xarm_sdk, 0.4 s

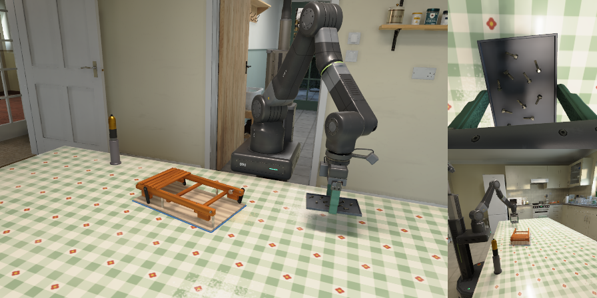R 487 291 81, -1 0 -100, 99 11 -1, 96. Base. Camera 1383 274 504, -90 -32 -31, -34 94 3
arm.set_servo_cartesian([487.5, 291.3, 81.4, -179.7, 0.2, 96.4])
arm.set_gripper_position(740)
base.move(0.0, 0.0, 0.0)

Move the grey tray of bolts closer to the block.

arm.set_servo_cartesian([480.3, 267.6, 64.5, -179.7, 0.3, 79.8])
arm.set_gripper_position(663)
base.move(0.0, -0.1, 0.0)
